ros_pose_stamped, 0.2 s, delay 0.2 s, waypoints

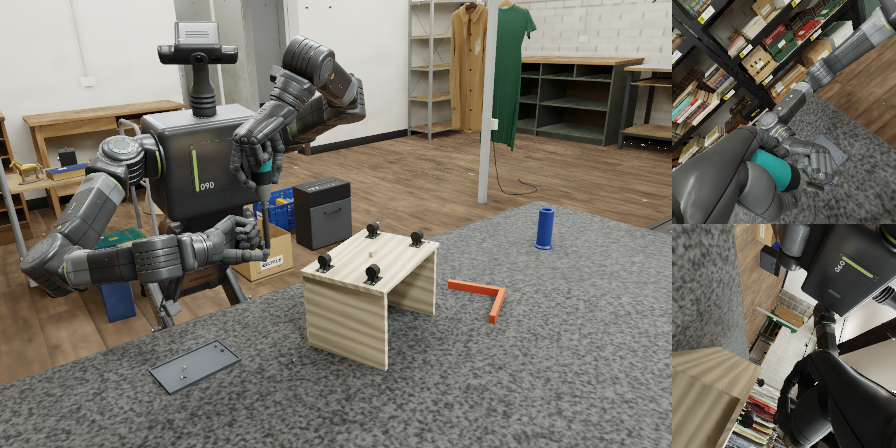R 522 -88 212, 40 89 -22, -91 41 2, 0, tips 18 40 106, 19 52 108, 7 45 63, -10 43 56, -22 42 51. L 522 -100 353, 0 0 -100, 10 99 0, 29, tips 15 -20 124, 24 -64 126, 7 -64 125, -10 -43 56, -22 -42 51. Base. Camera 1336 -492 600, -77 53 -35, 57 82 -4
right_pose: {position: {x: 0.5225, y: -0.0884, z: 0.2120}, orientation: {x: -0.417, y: 0.659, z: 0.348, w: 0.521}}
right_gripper: {position: 0.0000}
right_thumb: {thumb_x: 0.0180, thumb_y: 0.0399, thumb_z: 0.1064}
right_index: {index_x: 0.0192, index_y: 0.0520, index_z: 0.1078}
right_middle: {middle_x: 0.0068, middle_y: 0.0446, middle_z: 0.0629}
right_ring: {ring_x: -0.0098, ring_y: 0.0432, ring_z: 0.0560}
right_little: {little_x: -0.0220, little_y: 0.0416, little_z: 0.0511}
left_pose: {position: {x: 0.5225, y: -0.0998, z: 0.3530}, orientation: {x: -0.052, y: -0.999, z: -0.001, w: 0.001}}
left_gripper: {position: 0.0291}
left_thumb: {thumb_x: 0.0153, thumb_y: -0.0199, thumb_z: 0.1241}
left_index: {index_x: 0.0242, index_y: -0.0636, index_z: 0.1255}
left_middle: {middle_x: 0.0070, middle_y: -0.0643, middle_z: 0.1252}
left_ring: {ring_x: -0.0103, ring_y: -0.0432, ring_z: 0.0564}
left_little: {little_x: -0.0220, little_y: -0.0419, little_z: 0.0508}
base: {forward: 0.0000, left: 0.0000, turn_left: 0.000}

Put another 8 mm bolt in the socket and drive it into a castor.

right_pose: {position: {x: 0.5222, y: -0.0881, z: 0.2137}, orientation: {x: -0.418, y: 0.662, z: 0.347, w: 0.517}}
right_gripper: {position: 0.0001}
right_thumb: {thumb_x: 0.0190, thumb_y: 0.0535, thumb_z: 0.0982}
right_index: {index_x: 0.0220, index_y: 0.0381, index_z: 0.0976}
right_middle: {middle_x: 0.0068, middle_y: 0.0446, middle_z: 0.0628}
right_ring: {ring_x: -0.0098, ring_y: 0.0434, ring_z: 0.0558}
right_little: {little_x: -0.0215, little_y: 0.0417, little_z: 0.0517}
left_pose: {position: {x: 0.5215, y: -0.0989, z: 0.3556}, orientation: {x: -0.049, y: -0.999, z: 0.000, w: 0.001}}
left_gripper: {position: 0.0142}
left_thumb: {thumb_x: 0.0165, thumb_y: -0.0469, thumb_z: 0.1169}
left_index: {index_x: 0.0217, index_y: -0.0497, index_z: 0.1206}
left_middle: {middle_x: 0.0060, middle_y: -0.0551, middle_z: 0.1220}
left_ring: {ring_x: -0.0102, ring_y: -0.0428, ring_z: 0.0560}
left_little: {little_x: -0.0214, little_y: -0.0414, little_z: 0.0507}
base: {forward: -0.0001, left: -0.0004, turn_left: 0.000}
